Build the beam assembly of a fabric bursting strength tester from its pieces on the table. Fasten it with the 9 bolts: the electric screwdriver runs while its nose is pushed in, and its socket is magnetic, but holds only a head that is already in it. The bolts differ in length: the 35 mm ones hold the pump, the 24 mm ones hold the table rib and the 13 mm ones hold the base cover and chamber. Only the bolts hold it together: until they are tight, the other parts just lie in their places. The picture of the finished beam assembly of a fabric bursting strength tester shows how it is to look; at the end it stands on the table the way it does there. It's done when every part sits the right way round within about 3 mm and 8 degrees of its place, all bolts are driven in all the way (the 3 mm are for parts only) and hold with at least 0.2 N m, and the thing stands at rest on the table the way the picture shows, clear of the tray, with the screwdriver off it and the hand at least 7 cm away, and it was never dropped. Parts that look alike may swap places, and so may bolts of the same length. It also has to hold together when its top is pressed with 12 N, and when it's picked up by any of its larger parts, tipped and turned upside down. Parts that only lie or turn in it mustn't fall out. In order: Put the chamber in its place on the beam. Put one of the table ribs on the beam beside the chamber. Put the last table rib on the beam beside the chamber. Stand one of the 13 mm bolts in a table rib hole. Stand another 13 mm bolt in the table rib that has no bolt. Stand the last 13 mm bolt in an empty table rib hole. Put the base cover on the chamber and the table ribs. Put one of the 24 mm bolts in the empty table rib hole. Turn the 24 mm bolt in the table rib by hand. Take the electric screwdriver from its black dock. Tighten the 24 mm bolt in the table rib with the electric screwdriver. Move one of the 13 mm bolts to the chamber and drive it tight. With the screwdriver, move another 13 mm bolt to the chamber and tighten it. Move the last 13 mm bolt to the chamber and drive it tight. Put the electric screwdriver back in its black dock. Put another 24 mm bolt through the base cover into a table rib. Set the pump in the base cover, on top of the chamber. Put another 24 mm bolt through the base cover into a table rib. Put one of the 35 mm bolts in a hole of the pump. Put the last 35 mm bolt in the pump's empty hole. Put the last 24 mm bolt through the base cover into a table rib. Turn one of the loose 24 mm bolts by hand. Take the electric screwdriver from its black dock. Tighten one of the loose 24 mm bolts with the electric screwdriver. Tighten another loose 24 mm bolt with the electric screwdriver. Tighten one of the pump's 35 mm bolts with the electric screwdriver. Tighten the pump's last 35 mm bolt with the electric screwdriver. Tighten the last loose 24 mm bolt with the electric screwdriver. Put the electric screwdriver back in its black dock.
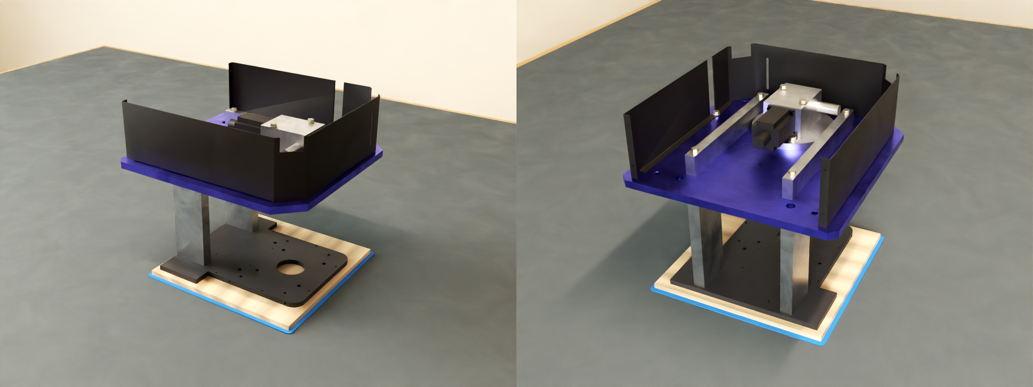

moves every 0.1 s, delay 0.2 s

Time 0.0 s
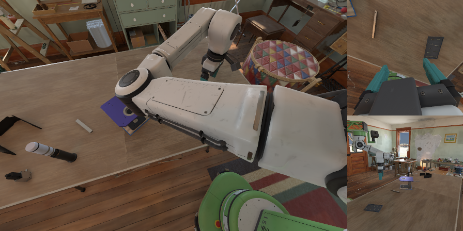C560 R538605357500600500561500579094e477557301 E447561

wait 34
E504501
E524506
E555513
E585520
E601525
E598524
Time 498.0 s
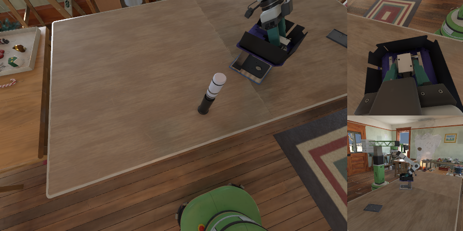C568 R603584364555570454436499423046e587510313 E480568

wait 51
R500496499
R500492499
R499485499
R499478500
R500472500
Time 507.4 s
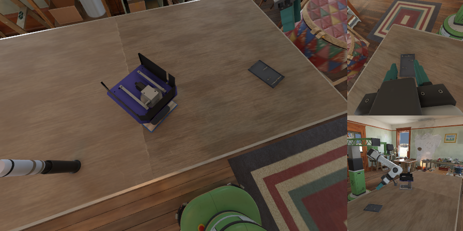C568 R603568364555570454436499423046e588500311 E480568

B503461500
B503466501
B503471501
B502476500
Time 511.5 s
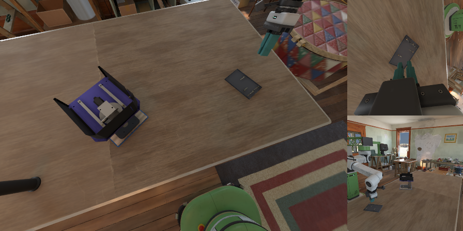C568 R587593355483588457509458410012e613518298 E480568

R493521492509488530500
R493523492510490529500e508536485
R493523492510491526500
R494524494508493519500
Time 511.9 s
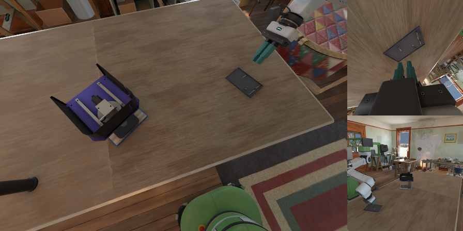C568 R584601351452578460541479411012e619532291 E480568

R494524496505496512500
R496516499
R499510500
R501506500
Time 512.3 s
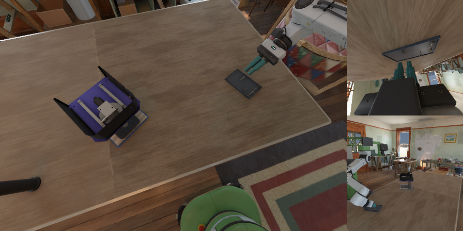C568 R581613349437568463551500414012e617544290 E480568

R501504499500500500500
hold
hold
R500500500
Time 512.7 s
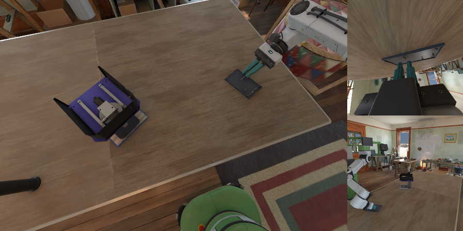C568 R581615349437568463551500414012e617545290 E480568

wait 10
R500500500
R500502500
R500504500
R500505501
R500504501
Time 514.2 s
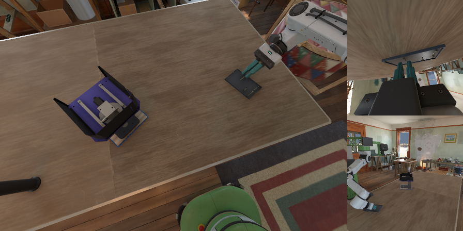C568 R581616349437568463551500414012e616546290 E480568

R500504500
R500504500
R500504499
R500503499
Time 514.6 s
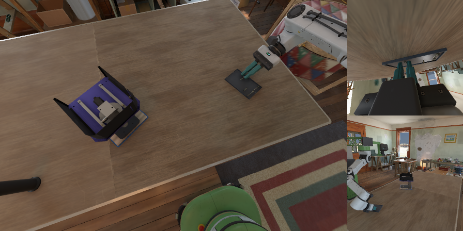C568 R581618349437568463551500414012e615547291 E480568

R500500500
hold
hold
hold
hold
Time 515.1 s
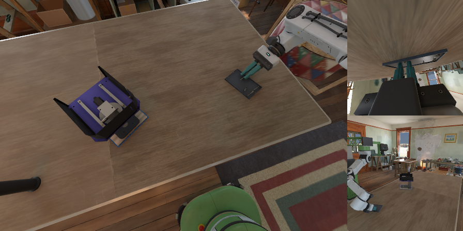C568 R581618349437568463551500414012e615547291 E480568

hold
R500500500500500500488
hold
hold
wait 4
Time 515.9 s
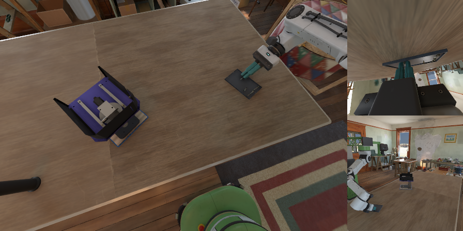C568 R581618349437568463551500414006e615547291 E480568

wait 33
R501496499
R500490498
R492483497501500499500
R480477495
R469475492503499497500
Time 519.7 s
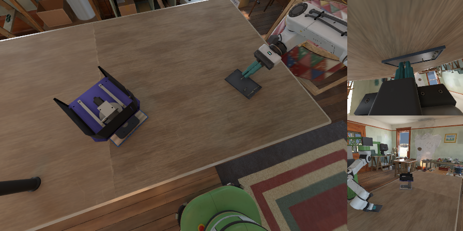C568 R579613348438569463551500414006e617545289 E480568

R460476489506499495500e518482487
R456479487509500493500
R456481488510500492500
R457481490511499492500
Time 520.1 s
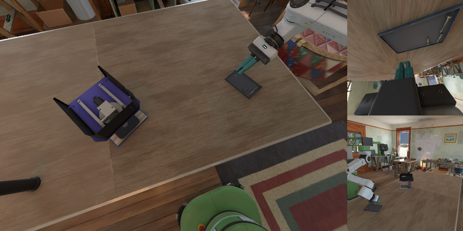C568 R562603344445578470552504415006e625538284 E480568

R456481491511499491500e500475505
R456482491511499491500
R455484492511499491500
R455485491511499490500
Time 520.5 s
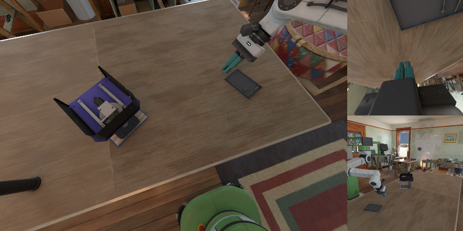C568 R543597340456588483554510417006e625529286 E480568

R455484490511499490500e481473523
R455485488510499490500
R454485486510499491500
R453483487511499491500
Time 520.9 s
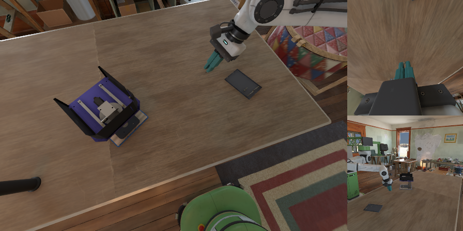C568 R526590336469595495557514419006e617517295 E480568

R454483488511499490500
R454483489510499490500e449476530
R454484488510498490500
R453486488510498489500
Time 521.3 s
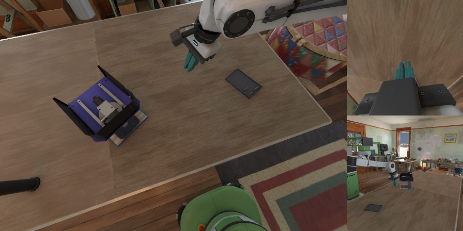C568 R504582330485598511562518423006e599509308 E480568

R453487488510499489500e431481521
R453487488510499489500
R453487488510499489500e427482509
R453487488510498489500
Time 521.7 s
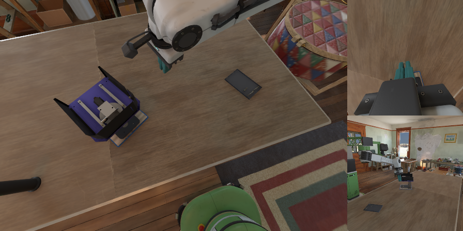C568 R486577325499597524566518427006e570501317 E480568

R453486488510498489500
R453487488510499489500e427490491
R453489488510499489500
R452491488509499489500
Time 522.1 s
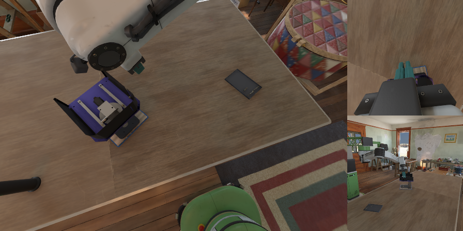C568 R463571320516591539571517431006e539495316 E480568

R452494490509499489500e432503475
R453500491509499490500
R455508491508499492500
R465517492505499495500e456519477
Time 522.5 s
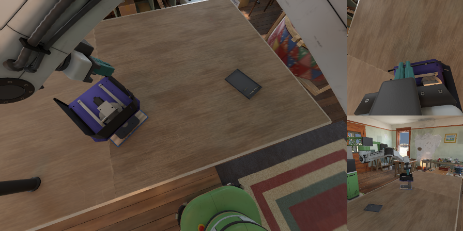C568 R443570315529581550574514434006e509496306 E480568

R477522494503499497500
R488520497
R496516499
R500509500
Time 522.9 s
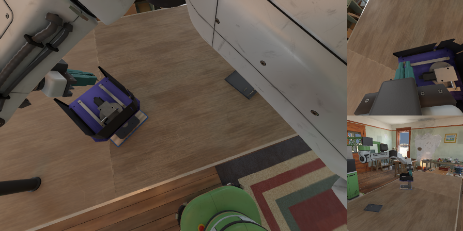C568 R434578313533578554575513435006e495505298 E480568

R501506499
hold
hold
R500500500
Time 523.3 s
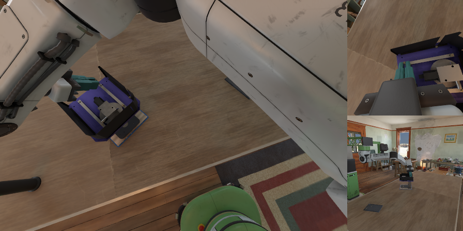C568 R434581313532578554575514435006e495507298 E480568

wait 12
R501500500
R501501500
R500501500
R499501500
R500502500
R501503500
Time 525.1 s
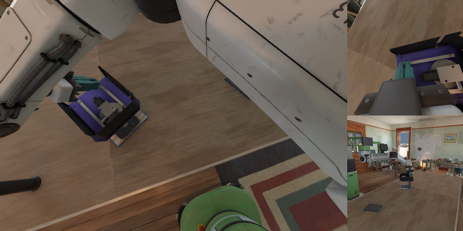C568 R434581313532578554575514435006e495507298 E480568

R501504500
R500505499
R500506499
R501505500
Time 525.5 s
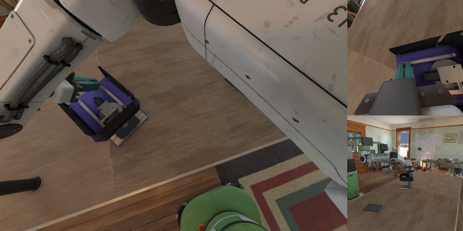C568 R434583313532578554575514435006e495509299 E480568

R501503500
hold
R500501499
R500501500
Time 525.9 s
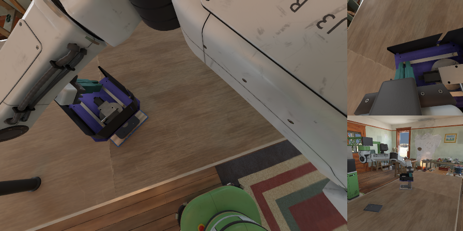C568 R434585313532578554575514435006e495510299 E480568

R500501500
hold
hold
hold
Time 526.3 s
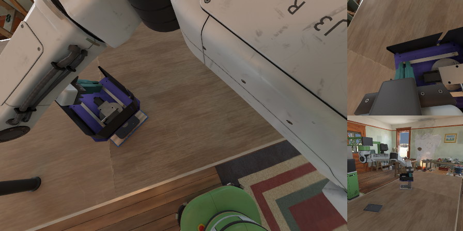C568 R434585313532578554575514435006e494510299 E480568

hold
R500499500500500500515
R500500500500500500506
hold
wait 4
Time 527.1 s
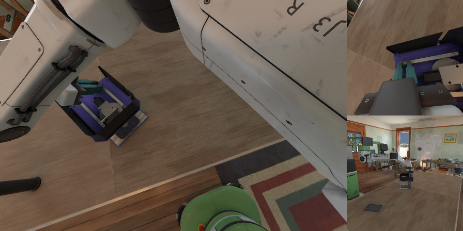C568 R434585313532578554575514435012e494510299 E480568

hold
hold
hold
hold
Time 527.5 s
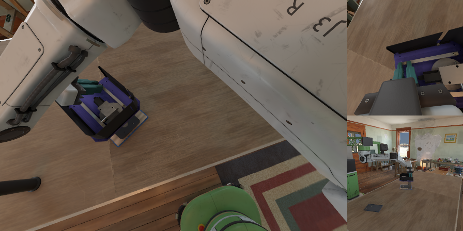C568 R434585313532578554575514435012e494510299 E480568

hold
hold
hold
hold
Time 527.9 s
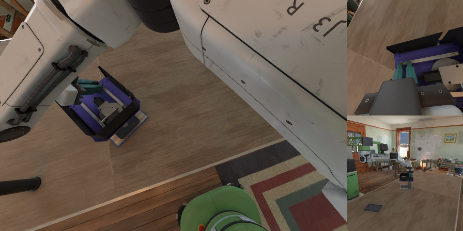C568 R434585313532578554575514435012e494510299 E480568

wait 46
R500496500
R500491500e500492499
R503482501499500500503
R507471502499500501500
R517466502497500503500e525473513
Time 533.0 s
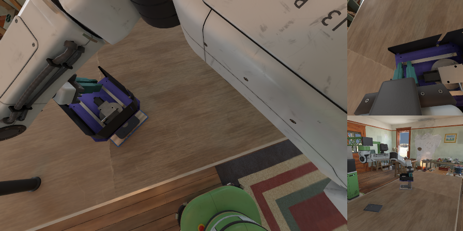C568 R435580313532578553575513435012e495507299 E480568

R532468502494500506500
R543476503491500508503
R548488504489500510495e567482527
R549498504487500511500
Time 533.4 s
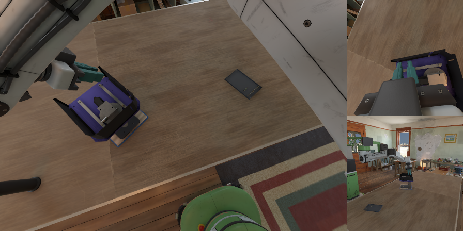C568 R449568314523586545574515434015e512496307 E480568

R551506503487500512500
R551511503487500512505e578506517
R550513502486500512500
R549513503486500512500
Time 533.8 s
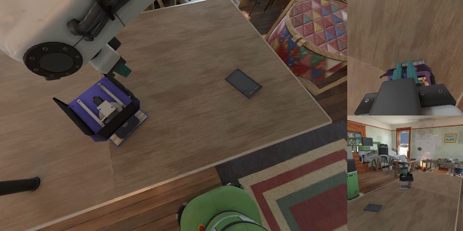C568 R468570316509595531572515432010e544494316 E480568

R549514505487501511500e579520496
R549515506487500511500
R550515506487500511500e577523481
R550514506487500512500
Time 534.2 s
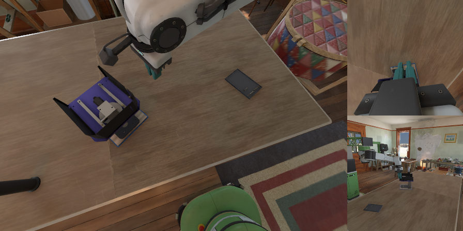C568 R489575318492599512569514429010e578502315 E480568

R549514505487500512500
R549515505487500511500e560524466
R551515506487500511500
R552514506487500511500
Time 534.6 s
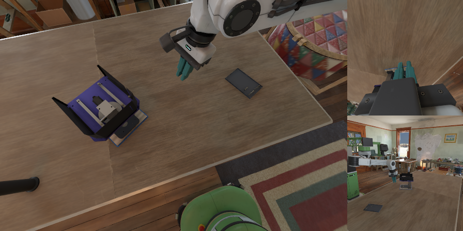C568 R510581320475597493567512427010e608513302 E480568

R551514505487500511500
R549514505488500511500e530522466
R549514505488499510500
R549514504487499510500
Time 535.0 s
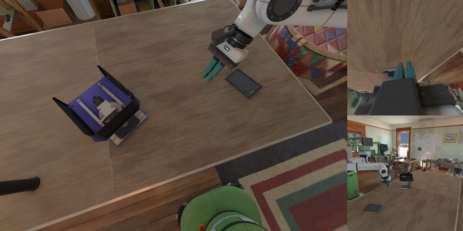C568 R534589323457586474565509424010e625524286 E480568

R547514503487499511500
R547515504487500511500
R547516506487499510500
R547516506487499510500e496518499
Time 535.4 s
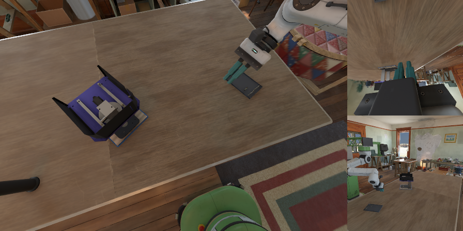C568 R555595325444572459564506423010e631535276 E480568

R547516505487499510500
R547517505488499509500
R546520506490499508500
R541522505493499505500
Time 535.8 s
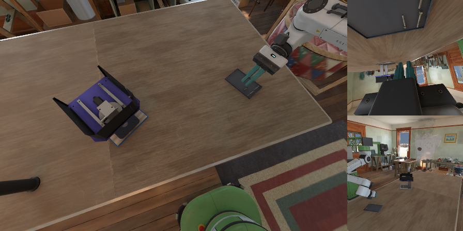C568 R573602327436556448564502423010e628543277 E480568

R532523503497499502500e485509514
R520520502499499500500
R509514500
R502509499
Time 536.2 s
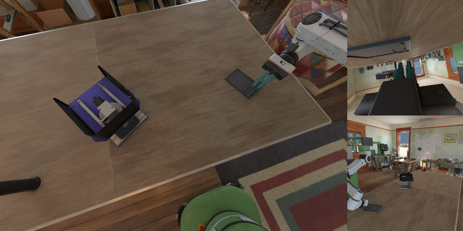C568 R587611328432548444564501423010e622549282 E480568

R501505500500500499500
R501504501
R500502500
hold
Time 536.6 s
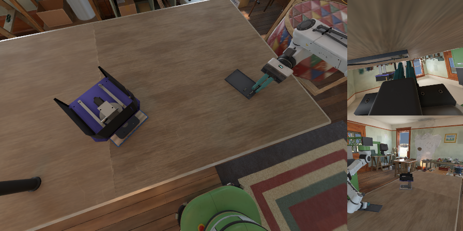C568 R588615328433548444564500423010e621551283 E480568

hold
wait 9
R500500500
R501503500
R501505501
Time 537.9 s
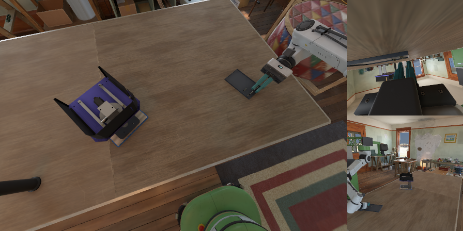C568 R588615328433549444564500424010e621551283 E480568

R500505501
R499504500
R500504500
R500504500
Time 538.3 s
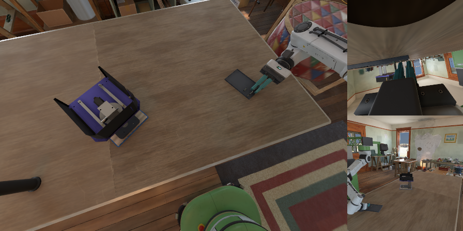C568 R588617328433549444564500424010e619552284 E480568

R500500500
R500499500
hold
hold
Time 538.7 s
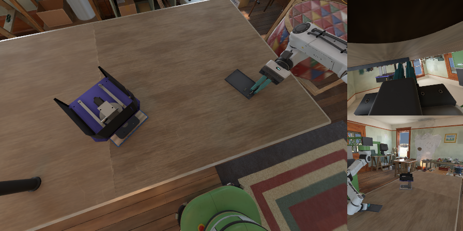C568 R588617328433548444564500424010e619552284 E480568

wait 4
R500499501
hold
R499499502
R499499502
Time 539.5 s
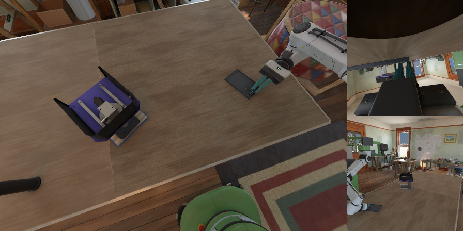C568 R588617329433549444564500423010e619552284 E480568

R499499502
R499501501
R499502500
R499502499
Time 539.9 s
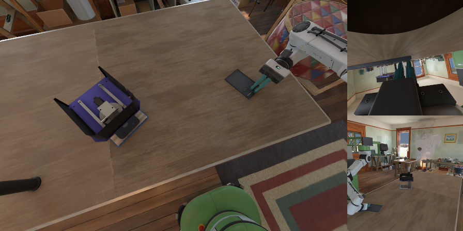C568 R588617329433549444564500424010e618552285 E480568

R500502499500500500490
hold
hold
R500500500
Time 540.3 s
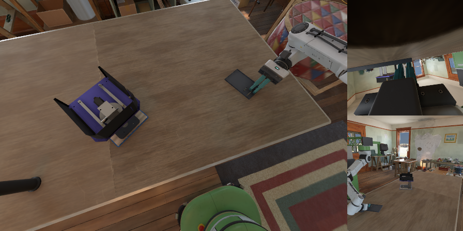C568 R587618329433549444564500424010e618553285 E480568

hold
hold
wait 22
R500497500
R499492500
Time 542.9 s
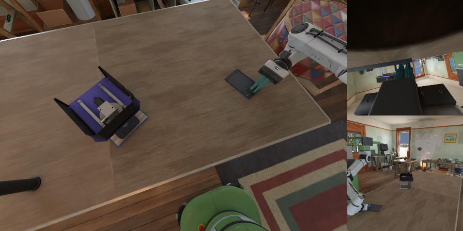C568 R587618329433548444564500424006e618553285 E480568

R493484501501500500500
R483478502502500499500
R471476502504500498500
R461477500506499496500e514485491
